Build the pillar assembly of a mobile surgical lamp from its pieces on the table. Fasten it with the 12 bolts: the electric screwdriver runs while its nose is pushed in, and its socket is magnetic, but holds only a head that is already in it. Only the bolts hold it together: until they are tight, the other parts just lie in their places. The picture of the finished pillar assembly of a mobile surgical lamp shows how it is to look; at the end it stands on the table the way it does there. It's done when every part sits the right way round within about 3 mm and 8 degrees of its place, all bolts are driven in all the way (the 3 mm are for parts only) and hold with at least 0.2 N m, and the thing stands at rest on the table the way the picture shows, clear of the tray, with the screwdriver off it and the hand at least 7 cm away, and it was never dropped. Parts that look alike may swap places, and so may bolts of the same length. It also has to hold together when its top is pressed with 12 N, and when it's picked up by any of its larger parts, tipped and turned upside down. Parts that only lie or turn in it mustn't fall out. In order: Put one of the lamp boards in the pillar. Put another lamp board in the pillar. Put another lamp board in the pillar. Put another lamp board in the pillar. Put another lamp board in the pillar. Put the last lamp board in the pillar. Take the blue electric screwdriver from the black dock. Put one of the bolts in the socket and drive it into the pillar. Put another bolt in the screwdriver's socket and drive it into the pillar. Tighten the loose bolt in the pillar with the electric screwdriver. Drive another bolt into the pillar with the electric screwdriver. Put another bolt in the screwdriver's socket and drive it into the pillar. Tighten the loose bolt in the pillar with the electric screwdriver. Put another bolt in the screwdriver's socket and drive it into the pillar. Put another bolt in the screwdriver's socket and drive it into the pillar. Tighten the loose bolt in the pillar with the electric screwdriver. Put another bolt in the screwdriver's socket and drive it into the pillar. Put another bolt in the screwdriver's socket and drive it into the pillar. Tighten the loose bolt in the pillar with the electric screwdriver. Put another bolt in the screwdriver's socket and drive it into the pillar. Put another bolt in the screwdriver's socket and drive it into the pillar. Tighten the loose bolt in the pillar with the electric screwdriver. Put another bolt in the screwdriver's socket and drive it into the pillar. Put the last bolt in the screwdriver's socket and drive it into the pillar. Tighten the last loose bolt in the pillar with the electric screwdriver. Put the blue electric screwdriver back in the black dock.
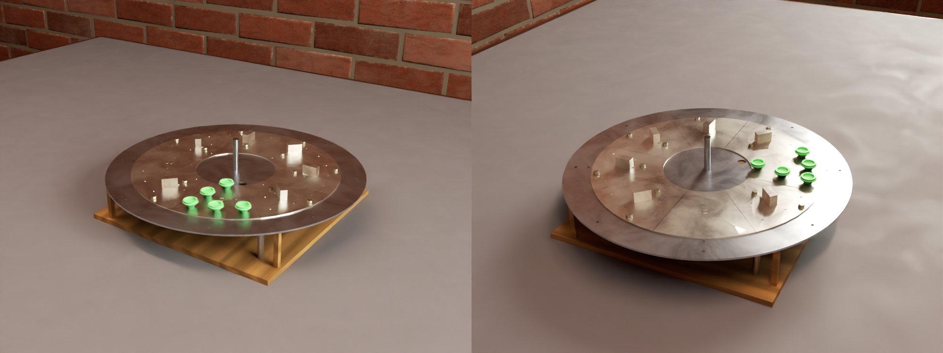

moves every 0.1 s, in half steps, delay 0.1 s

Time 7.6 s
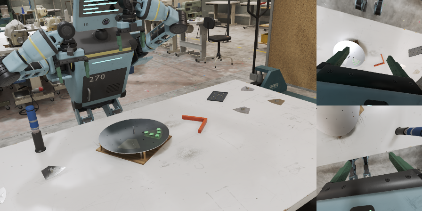C523 R401595552500600500415500447110e336576531 L465572591501600499585500553110e524549630

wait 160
L499500496498500500500
L496502493497500503500
L495504487495498505500
L494504483491498506500
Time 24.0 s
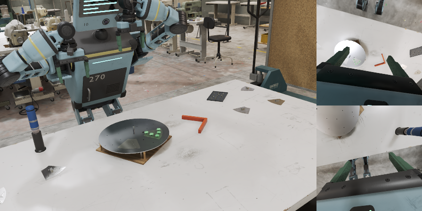C523 R401595552500600500415500447110e336576531 L464573590499600498585502553110e524549629

L493506477490496508500
L492506471486496509500e508504507
L490504465484496512500
L488502462482498512500
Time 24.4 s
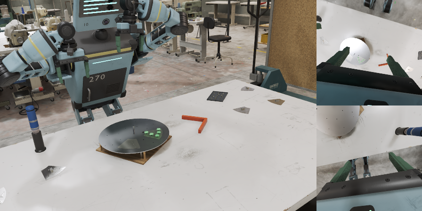C523 R401595552500600500415500447110e336576531 L463574585493599489583512554110e525550630

L489502457479498515500e511508506
L489502451475496516500
L489498449473496516500e512512508
L488494445471498517500
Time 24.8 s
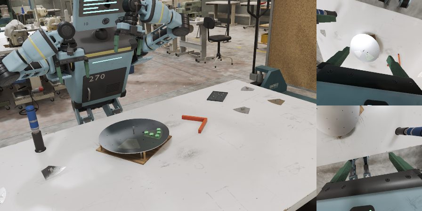C523 R401595552500600500415500447110e336576531 L460574575483594472579530553110e527552631

L489488441469498517500e512514508
L491484439465500518500
L493480438463500518500e517516511
L495474440461502519500
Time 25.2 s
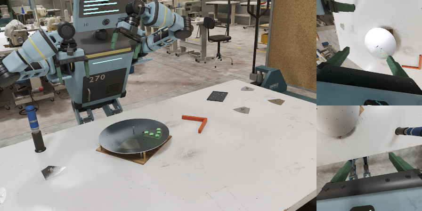C523 R401595552500600500415500447110e336576531 L457571562471582451574552543110e530556632

L495468442459502517500e517516513
L496462446456504516500
L498456451454506516500e517518513
L499452457452508515500
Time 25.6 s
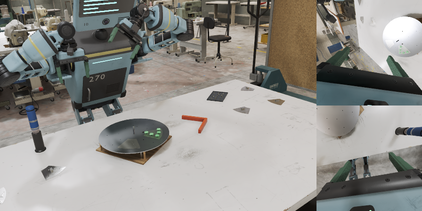C523 R401595552500600500415500447110e336576531 L456564549460559429567571522110e533560634

L499446466452510513500e516520515
L498444474449512511500e516518517
L499436486444514504500e516518517
L502430498438516497500e516516519
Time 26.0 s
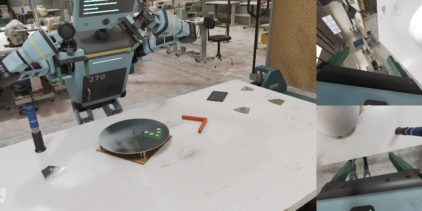C523 R401595552500600500415500447110e336576531 L456552543450525417560579487110e536564637

L504428507432516488500e514516519
L503420522425516476500
L500418539416514461500e511502524
L497418554407512451500
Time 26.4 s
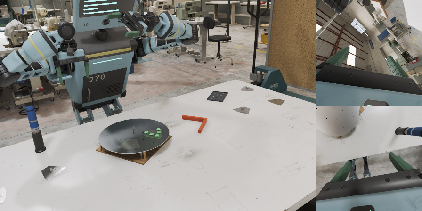C523 R401595552500600500415500447110e336576531 L456535546440489421565550443110e540567641

L490432568404510445500
L486450577403508441500
L482472584404508437500
L480496588406510435500e510496528
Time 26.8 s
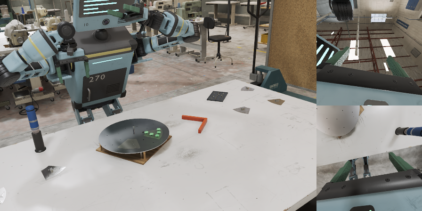C523 R401595552500600500415500447110e336576531 L454522561424468443565471430110e542565647

L482520586410512434500
L485542581414512433500
L492562574418514432500
L502574567421518431500
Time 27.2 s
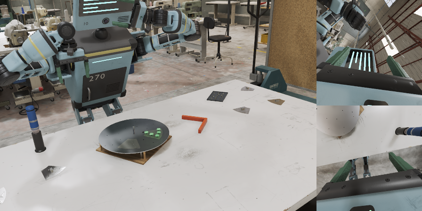C523 R401595552500600500415500447110e335576531 L450528580407482469528409469110e544565654

L513586559428520432500e504494530
L525594550434522433500
L538598543442524431500
L552598534448524432500
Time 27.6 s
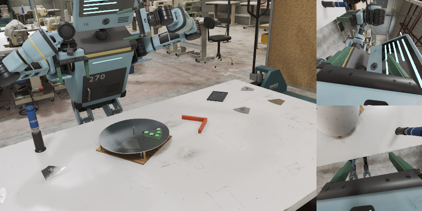C523 R401595552500600500415500447110e336576531 L454548592403520485477405522110e546564661

L563596527455526434500e502494528
L573590525461526435500
L581582523468526437500
L586572520475524442500
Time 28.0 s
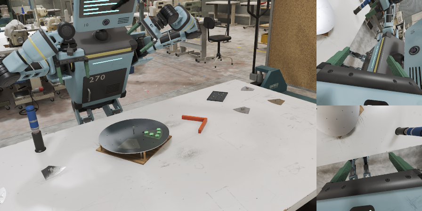C523 R401595552500600500415500447110e336577531 L469568598421560488445439557110e546564667

L590564519482524445500
L593554521486522446500
L591544521491520449500
L587534522494518454500e500494518
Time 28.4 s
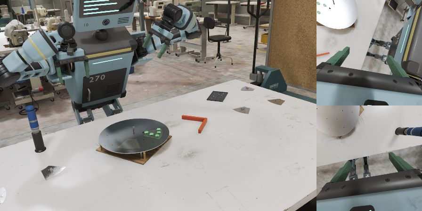C523 R401595552500600500415500447110e336576531 L489581602449586490438472573110e547565671

L582526521499516457500
L577520522502514461500
L570516521503512467500
L562510521504510471500
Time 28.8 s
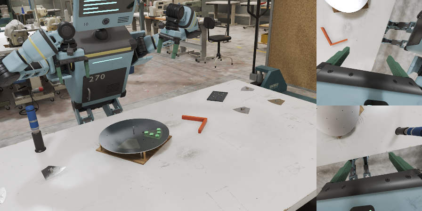C523 R401595552500600500415500447110e336576531 L507587607477597493442492581110e547564675

L553506519505508474500
L545504517505506478500
L538502514504506483500
L530500514505504487500
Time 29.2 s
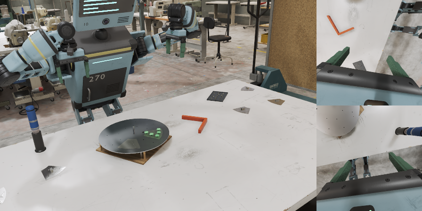C523 R401595552500600500415500447110e336576531 L518588611494600497446499584110e547565677

L521498512504502489500
L513500505
L507500503502500498500
hold
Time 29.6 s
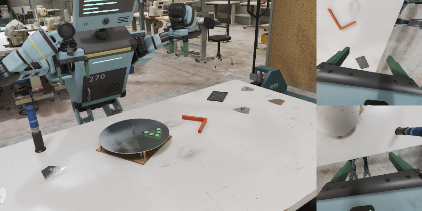C523 R401595552500600500415500447110e336576531 L523588613500600499447501585110e548565679

hold
hold
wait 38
R499504494
R495508487500502500500e487500505
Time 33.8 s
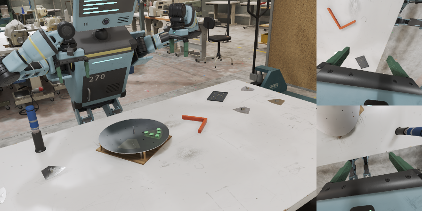C523 R401595551500600500415500447110e336576531 L523588613500600500447500585110e548565678

R492518471500504500500e472498510
R487528452500506500500e460496515
R483538434500508500500e451496521
R477546421500510500500e451506521 Le498500502
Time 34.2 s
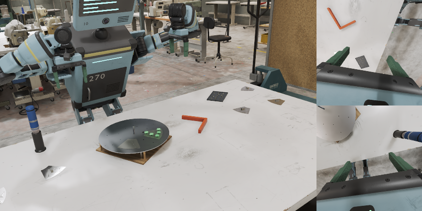C523 R399600543500600500413500450110e330576533 L523587613500600500447501585110e548564678

R473550416500512500500
R475548413498512498500
R473554414498512500500
R473552414500512500500
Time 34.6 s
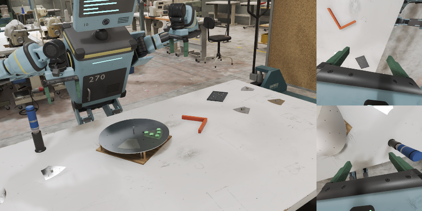C523 R393611525500600500409500458110e322580536 L523588613500600500447500585110e547564679

R471550416500512500500
R466548417498512500500e485512507
R456546420498512500500
R444542424498512498497
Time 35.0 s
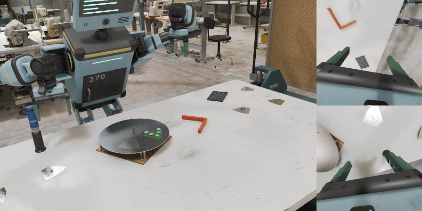C523 R386622507500600500406500466110e318584538 L523588613500600500447500585110e547564679

R432536431498514498500
R421528439500514500500
R413522447500514500500
R408518455498514500496
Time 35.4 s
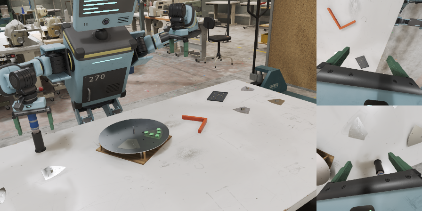C523 R370629492500600501403500476107e313587541 L523588613500600500447500585110e547564679

R404512464498512500500
R400510475500512500500
R398508482500512500500
R396504484498510500496
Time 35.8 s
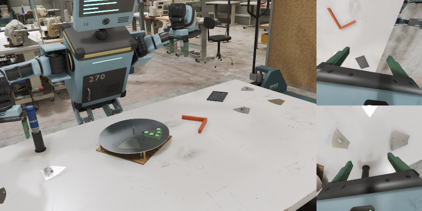C523 R349632485501600500401501485103e306588547 L523588613500600500447500585110e547564679

R397504486498510502500
R396506484500512502500
R409516485500510500500
R428534489500508500500
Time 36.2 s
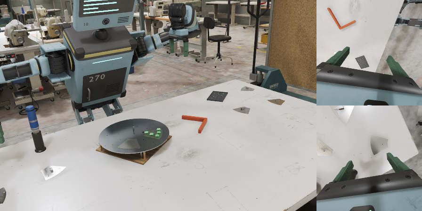C523 R326633482500600500400500493099e299588553 L523588613500600500447500585110e547564679

R452550496500506500500
R475558499
R490556500
R498552498
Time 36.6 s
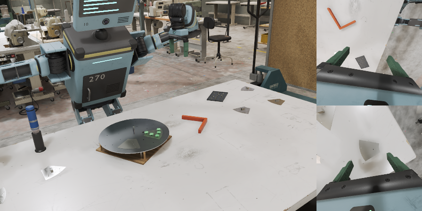C523 R317644481500600500400500497099e297589556 L523588613500600500447500585110e547564679

R502538500
R502524502
R500512502
R500504500
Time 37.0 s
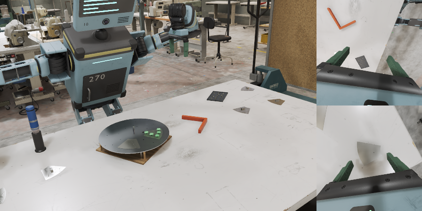C523 R317652481500600500400500497099e297590555 L523588613500600500447500585110e547564679

hold
hold
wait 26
R500504500500500500496
R500512498
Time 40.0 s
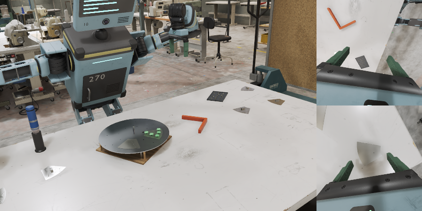C523 R318652481500600500400500497098e297590555 L523588613500600500447500585110e547564679

R499522494500502502500
R497530495500502502497
R497534497
R498532498
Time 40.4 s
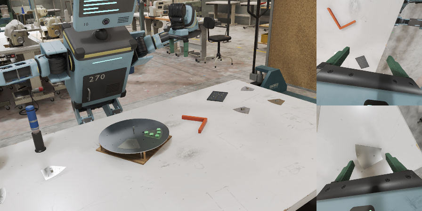C523 R317657480500600500400500497092e298591554 L523588613500600500447500585110e547564679

R500528500
R502522500
R502514500
hold
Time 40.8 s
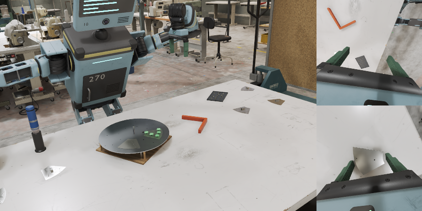C523 R317663480500600500400500497092e299592553 L523588613500600500447500585110e547564679

hold
R500500500500502500474
hold
hold
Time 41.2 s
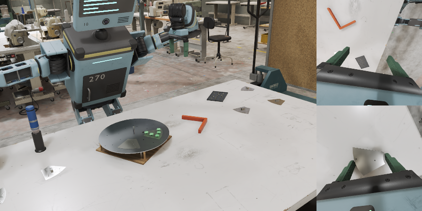C523 R317663480500600500400500498081e299593553 L523588613500600500447500585110e547564679

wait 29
R500498500
R500490500
R500478500
R500460500
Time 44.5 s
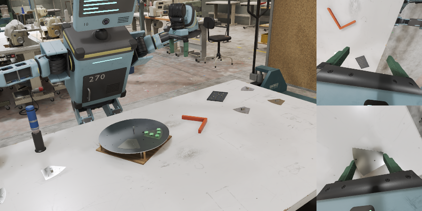C523 R317662480500600500400500498078e299592553 L523588613500600500447500585110e547564679

R500442500
R500428500
R500418498
R502418502
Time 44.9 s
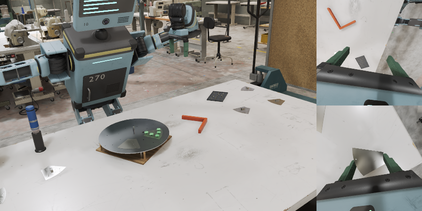C523 R317650480500600500400500498078e298590555 L523588613500600500447500585110e547564679

R505420503500502498500
R510420506502506498500
R516420509503510497500
R525424513505516495500
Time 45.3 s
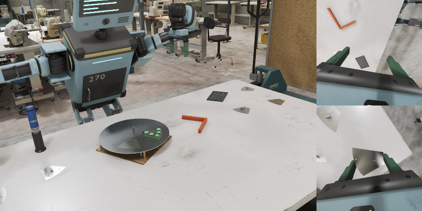C523 R318632481501600500400501500078e298588554 L523588613500600500447500585110e547564679

R536428517507520492500
R548434522508524490500
R559442526510530490500
R570448530513538487500
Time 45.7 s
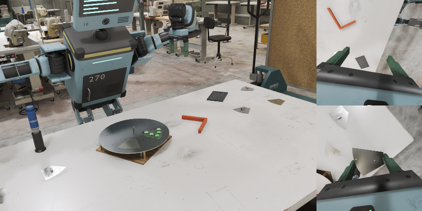C523 R326616484506600504401506515078e300586552 L523588613500600500447500585110e547564679

R579454534517544486500e513488487
R586462536521548485500
R590470538523550485500
R593482539528550486500
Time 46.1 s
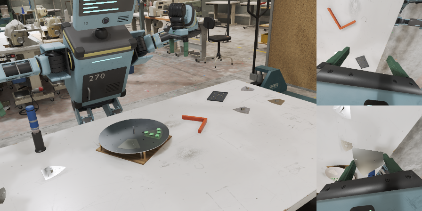C523 R343606491519598511412511547078e303584549 L523587613500600500447500585110e547563679

R597488540530552487500
R597492542532552489500
R597492542532552489500e508498492
R599496540535550490500 Le500506498
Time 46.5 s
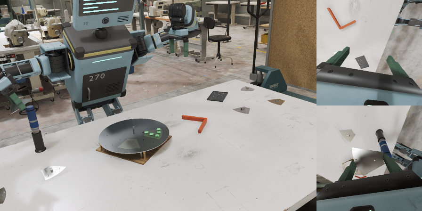C523 R363603500534592522438504578078e306585547 L523588613500600500447500585110e547564679

R601498541539550491500e512502489
R600500544541548493500 Le500504498
R598492544541548493500e508496492
R598498544546546496500
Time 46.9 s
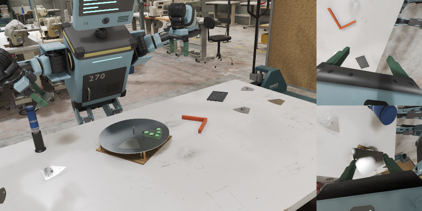C523 R385601509548582531470483594078e309586544 L523587613501600500447501585110e547564679

R597492542546544496500 L498498498498500500496
R599496542549542498500 L491506488495498505500
R597492540551542499500 L482512475491496514490
R597490540553540501500 L465522452484494528500
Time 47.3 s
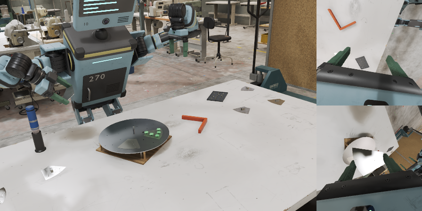C523 R406600519561568539500450587078e313587541 L522588612499600498446501584106e547564679

R599492540555536500500e531504481 L450530433478490540488
R597492540558534502500 L439530419475488546500
R595490541558532504500 L434524414472488551487
R593490541560528503500 L432516413471488555500
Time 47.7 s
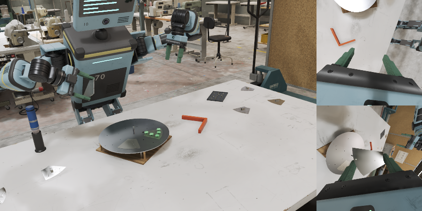C523 R427598528572551546521420556078e320588537 L512594599473595483441498581084e549569676

R591490539560526503500 L434512414472486557487e505536487
R590490538561524505500 L438504415474488559500
R590490536563520507500e553510480 L443496416474488561487
R589488532565516506500 L449492419475490563500
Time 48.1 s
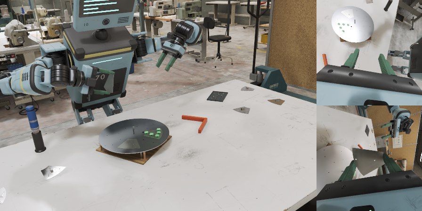C523 R447596537580532551531406510078e331592532 L498596580440571463437487577058e550578672

R584488529563514507500 L457488424474492561488
R578490528559512508500 L464488428476494559500
R569488524553508507500 L470488437479494556494
R555488519542504505500 L479488449484496547500
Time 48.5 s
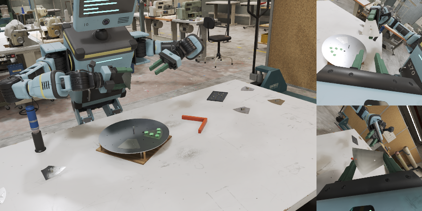C523 R465593544584512553535414463078e344595528 L488594563419531450442473577033e550591665

R542490513533502503500 L485488460487498536497
R526494509523502501500 L490492474491498524500
R515496505513502501500 L495496485493498516500
R507498503
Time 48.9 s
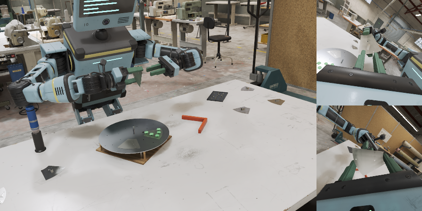C523 R475591547585500553537428441078e352599527 L484592555415504447449465579024e547603658

R502500502
R500500500500500500500
hold
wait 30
L497500497500500500503
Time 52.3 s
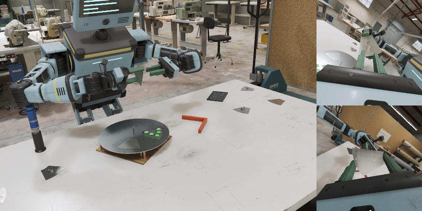C523 R476591548585500552537429440078e353599527 L484592554416500446450465579024e547605658

L488502492
L479502486498500502494
L473502481e493502479
L471502480498498502500
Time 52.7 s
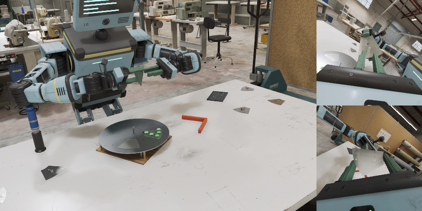C523 R476591548585500552537429440078e353599527 L481592552416499446450465579021e546606656

L474500483
L479500488
L485498489
L490498492
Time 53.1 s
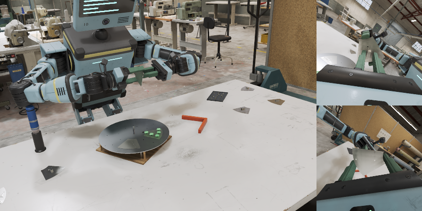C523 R476591548585500552537429440078e353599527 L476592548416498446450465579021e545606651

L495500495
hold
L500500500
L500500500500500500479
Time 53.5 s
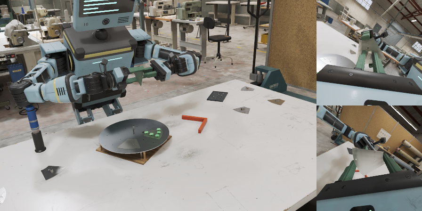C523 R476591548585500552537429440078e353599527 L474592547416498446450465579021e544606650

hold
hold
hold
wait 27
R500500500502500500518
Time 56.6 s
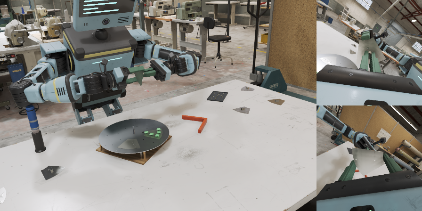C523 R476591548585500552537429440078e353599527 L474592547416498446450465579007e544606650

hold
R500500500500500500500
L500500500
R500502500500500500476
